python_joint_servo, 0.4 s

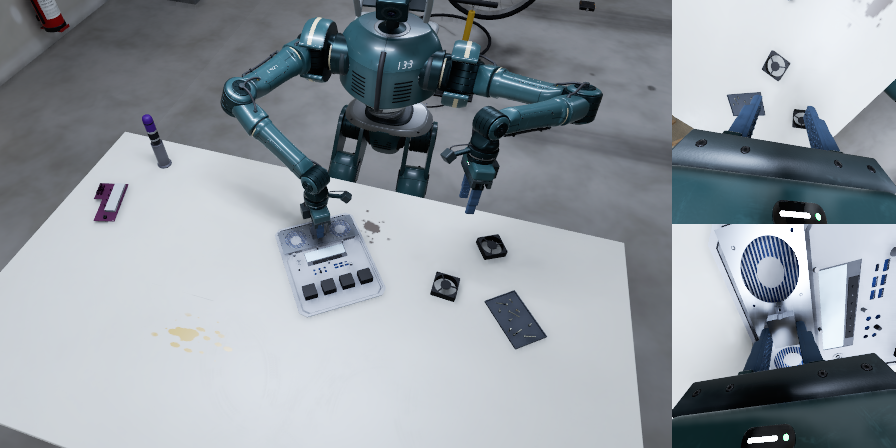R joints 93 24 -116 95 -89 65 124, 454 -90 36, 0 0 -100, 81 58 0, 33. L joints 116 68 -99 116 -85 90 -26, 434 299 269, 25 0 -97, -93 -28 -23, 58. Torso joints 346. Base. Camera 1256 210 1136, -59 -18 -78, -29 96 0
right.servo_j([1.629, 0.422, -2.024, 1.658, -1.553, 1.133, 2.172])
right.gripper.move(0.033)
left.servo_j([2.017, 1.183, -1.724, 2.024, -1.492, 1.567, -0.449])
left.gripper.move(0.058)
torso.move(0.346)
base.move(0.000, 0.000, 0.000)

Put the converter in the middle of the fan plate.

right.gripper.move(0.048)
